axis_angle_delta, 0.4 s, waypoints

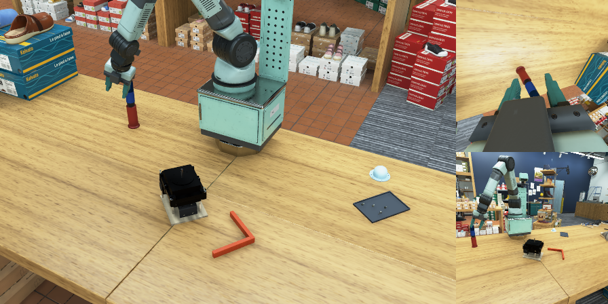R 211 -392 222, -14 -41 -90, 27 -89 36, 52. Camera 1320 669 973, -72 -40 -57, -48 88 0

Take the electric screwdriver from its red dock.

position: -11.2 -4.5 -1.2; rotation: 0.79 -0.38 -0.48 28.7
